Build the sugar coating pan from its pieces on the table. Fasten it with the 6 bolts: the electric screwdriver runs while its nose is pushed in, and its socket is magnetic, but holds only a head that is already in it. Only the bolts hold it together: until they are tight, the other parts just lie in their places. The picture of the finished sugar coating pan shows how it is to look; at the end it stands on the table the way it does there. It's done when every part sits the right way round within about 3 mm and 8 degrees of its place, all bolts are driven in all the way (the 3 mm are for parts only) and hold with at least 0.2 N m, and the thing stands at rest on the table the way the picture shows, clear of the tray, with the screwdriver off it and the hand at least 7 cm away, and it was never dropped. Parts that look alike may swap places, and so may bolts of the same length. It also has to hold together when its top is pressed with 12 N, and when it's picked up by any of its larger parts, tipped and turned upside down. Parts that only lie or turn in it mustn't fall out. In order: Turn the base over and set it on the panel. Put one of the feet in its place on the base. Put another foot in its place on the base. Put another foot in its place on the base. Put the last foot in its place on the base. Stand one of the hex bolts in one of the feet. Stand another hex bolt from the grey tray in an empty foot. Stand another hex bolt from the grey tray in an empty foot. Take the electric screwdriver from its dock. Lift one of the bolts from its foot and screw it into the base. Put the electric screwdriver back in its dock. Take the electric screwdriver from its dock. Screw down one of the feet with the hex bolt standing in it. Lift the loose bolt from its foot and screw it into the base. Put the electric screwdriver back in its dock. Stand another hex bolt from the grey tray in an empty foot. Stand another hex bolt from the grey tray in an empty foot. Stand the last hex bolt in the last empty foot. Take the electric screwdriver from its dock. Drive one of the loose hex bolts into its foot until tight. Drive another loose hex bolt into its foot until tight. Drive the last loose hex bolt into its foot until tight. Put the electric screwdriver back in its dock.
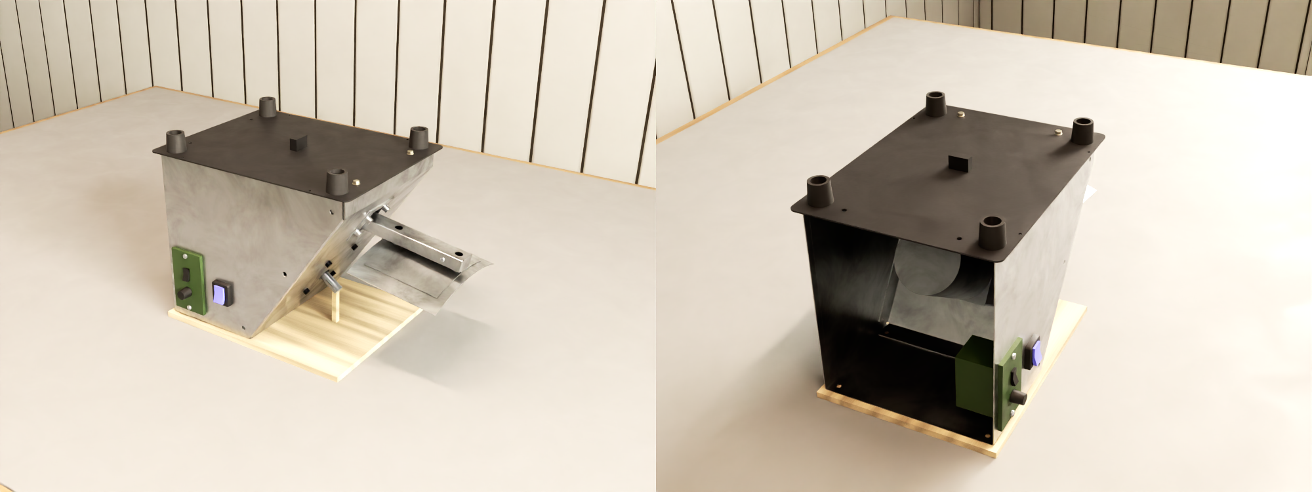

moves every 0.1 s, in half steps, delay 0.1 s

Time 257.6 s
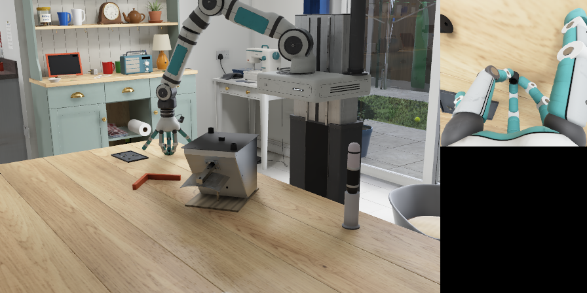C515 R443640783500600500507500400014t500486647i605466636m509513646r491513647l395466636e494491767

R503472499i494502504
R504468498i495502504
R504476498i494502504l504502503
Ri496501502m495494496l505502503
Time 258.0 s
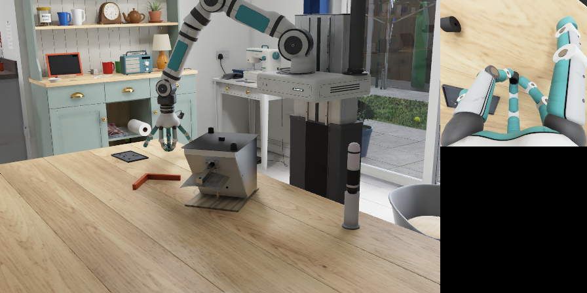C515 R443636783500600500507500400014t500486646i598468641m510513646r491513647l401468640e496487767

Ri500500499
Ri500500499r505494495l502500501
Ri497501501l502500501
Ri495502503l502501501
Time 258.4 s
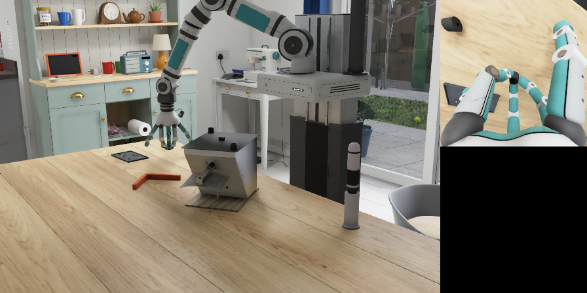C515 R443635783500600500507500400014t500486646i595469642m509513646r491513647l406469643e496486767

Ri495502503r505494496l502501501
hold
Rl502500501
hold
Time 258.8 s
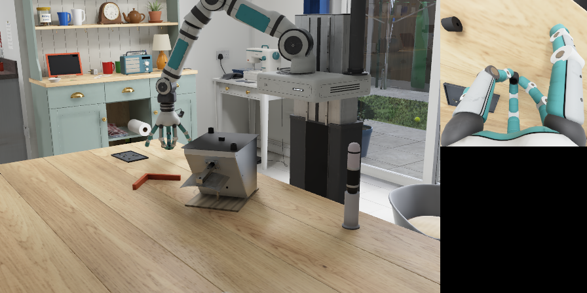C515 R443635783500600500507500400014t500486646i590471645m509513646r491513646l407470644e496486767

hold
Ri499500500
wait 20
R502488497
R506468487500498500500
R510450471500494500500r504494497
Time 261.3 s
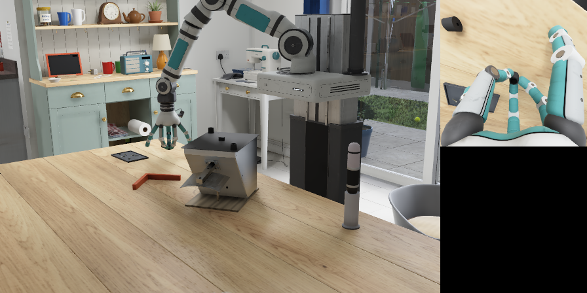C515 R443634782500600500507500400014t500486646i589471645m509513646r491513646l409470645e497486766

R517446446500488500500
R519448426500482500500
R518450418500476500500r505494496
R517450415498474499500
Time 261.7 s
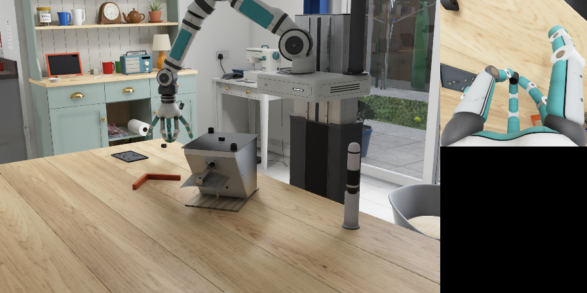C515 R446623772500600500516500401014t500486646i589471645m509513646r490513646l409470645e502476759

R518452413498472499500
R519454411500468500500
R519454411500466500500
R521454413498466499500
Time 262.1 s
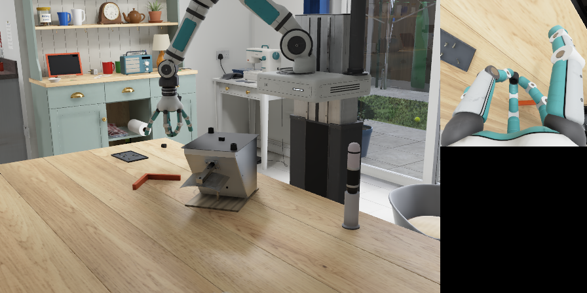C515 R450612751500600501540501408014t500486646i589471645m509513646r491513646l409470645e510465746

R521454413498464499500
R518454413498462499500
R517454415498462499500
R519454419498462499500
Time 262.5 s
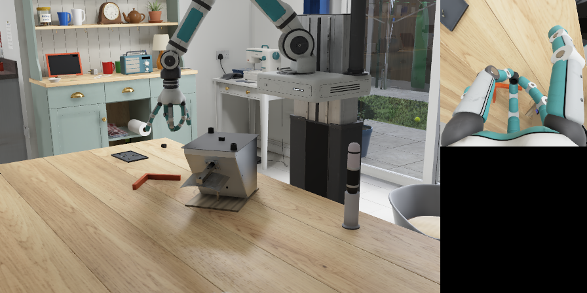C515 R453604734500600501560501420014t500486646i589471645m509513646r491513646l409470645e516460739

R519454419498460499500
R520456417498460499500
R521458415500460500500
R520460414500458500500
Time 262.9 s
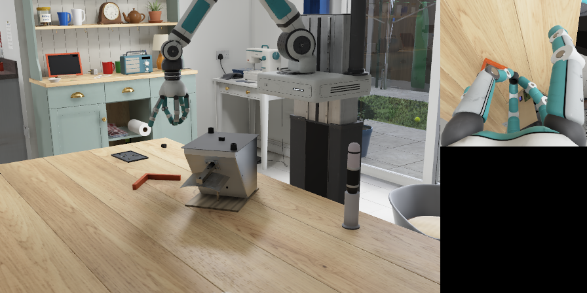C515 R457594716500600500581500442014t500486646i589471645m509513646r491513646l409470645e523456732

R520464410498458499500
R520470407498460499500
R519478404498460499500
R520482403498462499500
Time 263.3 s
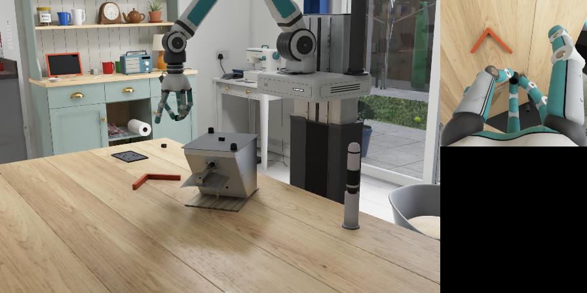C515 R461587696500600501595500469014t500486646i589471645m509513646r491513646l409470645e529454726

R522486404498462499500
R521488405497462501500
R521492405497464501500
R523496406498466499500
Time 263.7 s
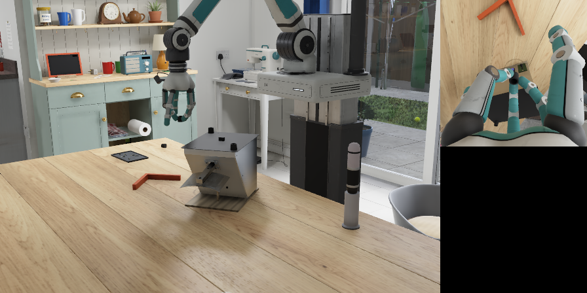C515 R465584674500600501600500498014t500486646i589471645m509513646r491513646l409470645e531455718

R523498406498468499500
R521500408498470499500
R520500407499472502500
R517502408499476502500
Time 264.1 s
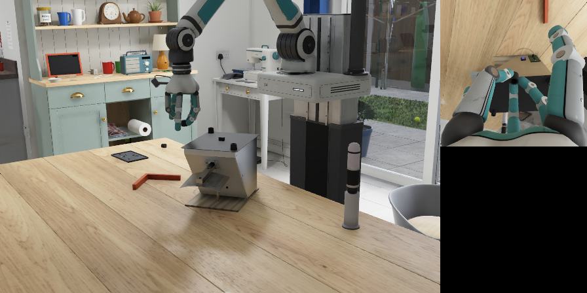C515 R470583653500600501597499523014t500486646i589471645m509513646r491513646l409470645e530460708

R518506410498478499500
R516514424498482499500
R511522449498490499500
R507524476497496501500
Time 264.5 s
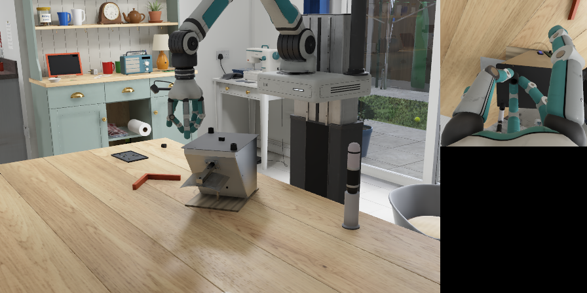C515 R474585634500600501592499539014t500486646i589471645m509513646r491513646l409470645e530466698

R503516492497498501500
R501506498
hold
R499500502
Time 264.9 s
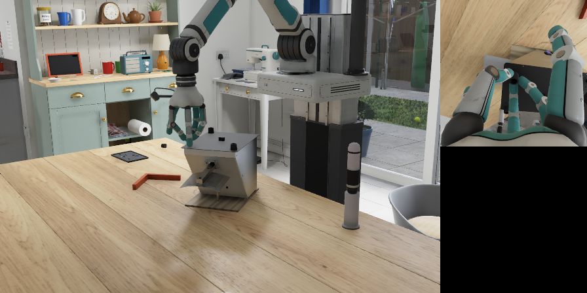C515 R474589630500600500591500541014t500486646i589471645m509513646r491513646l409470645e529469695

hold
hold
hold
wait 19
R499506502
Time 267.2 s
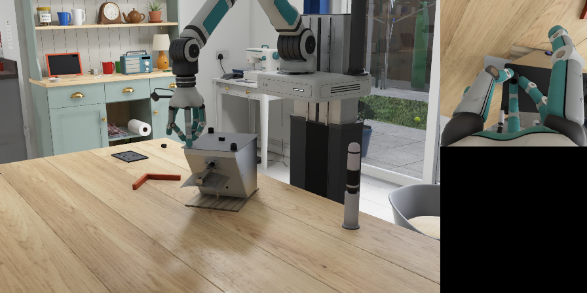C515 R474590630500600500591500541014t500486646i589471645m509513646r491513646l409470645e528469695

R497516501
R499518502
R501512503
R501504503t500508496
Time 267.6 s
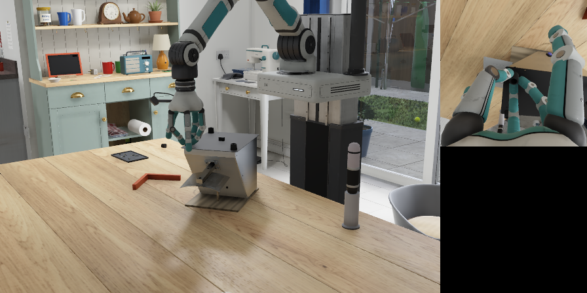C515 R474593629500600500591500541014t500486646i589471645m509513646r491513646l409470645e527471694

R501500503t500506497m497495497r504496497
Rt500502499m499498499r502498499
Rt500499500m500501500r499500500
Rm500501500r499501500
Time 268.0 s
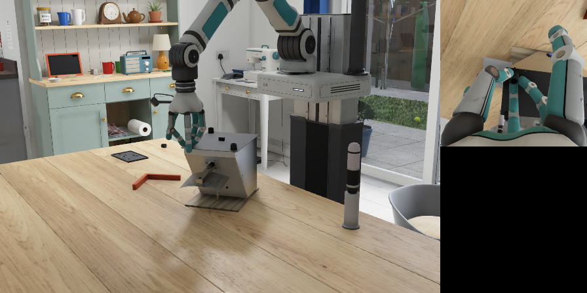C515 R474594629500600500591500541015t500486647i589471645m510513646r491513646l409470645e527471693

Rm500501500
Rt500499500m501501500r499501500
Rt500497500m502502500r499502500
Rt500492500i507498497m504505500r497505500l494498496
Rt500491500i513496492m504506500r496506500l488496492
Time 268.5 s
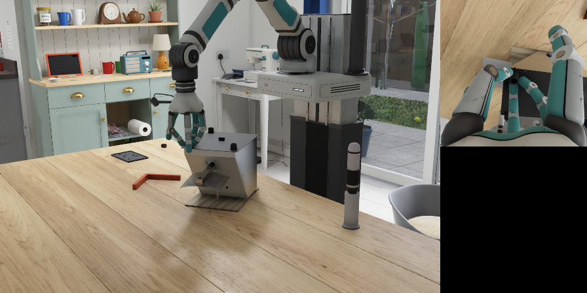C515 R474594629500600500591500541019t500484647i589471645m511515647r489515647l409470645e527471693

Ri513496492m503504500l484495489
Rt500497500i513496491l487496491
Ri510497493m501501500r499501500l490497493
Ri508497494l493498494
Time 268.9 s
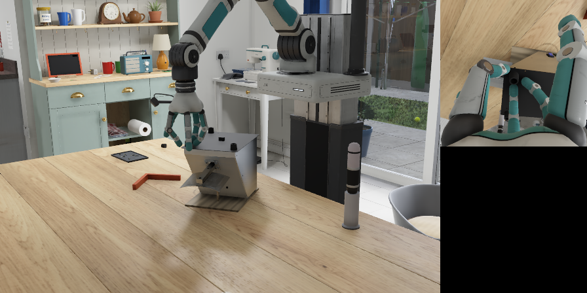C515 R474594629500600500591500541033t500475647i604466636m514520646r485520647l393465634e527471693

Ri507498495
Ri505498496
Ri503499497
Rl499500499
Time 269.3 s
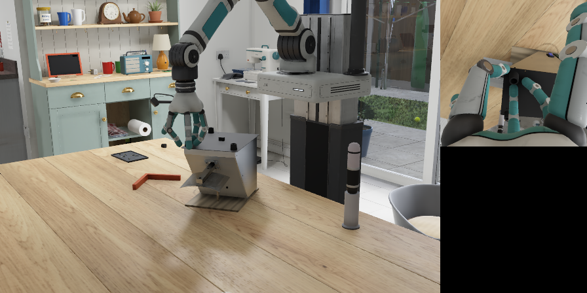C515 R474594629500600500591500541034t500475647i612464630m515520646r485520646l388463630e527471693

hold
hold
Ri502499498
Ri502499498
hold
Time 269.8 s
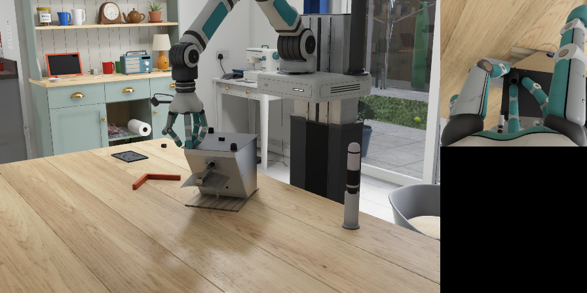C515 R474594629500600500591500541034t500475647i609465633m515520646r485520646l387463629e527471693

Ri504499496
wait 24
R501482503t500499500m501501500r499501500
R502460504
R495450521500502500500t500496500m502503500r498503500
R488454545500504500500t500496500m502504500r498504500
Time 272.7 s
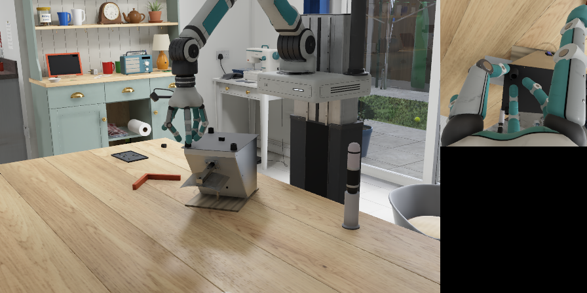C515 R474588630500600500591500541036t500474647i609465633m515521646r485521646l387463629e528470695

R482468570500508500500m502503500r498503500
R478486589500512500500
R477496598500516500500
R477496598501516498500
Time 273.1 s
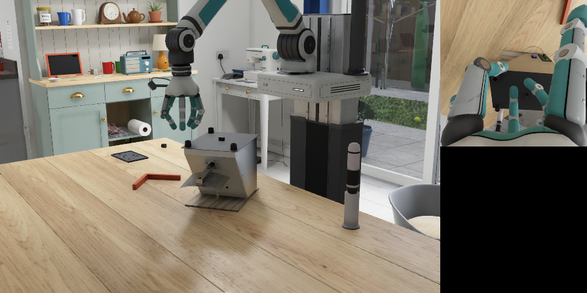C515 R470583645500600500594500534043t500470647i609465633m517524646r483524646l387463629e530463703

R478496596503516499500
R480496597502518501500
R480496597502520501500
R477498598500520500500
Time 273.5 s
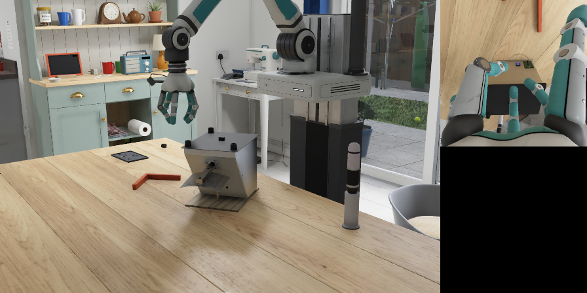C515 R465583666500600500598500521043t500470647i609465633m517524646r483524647l387463629e530458713

R477502598500522500500
R477506598502522501500
R480512597503524499500
R480516597500524500500
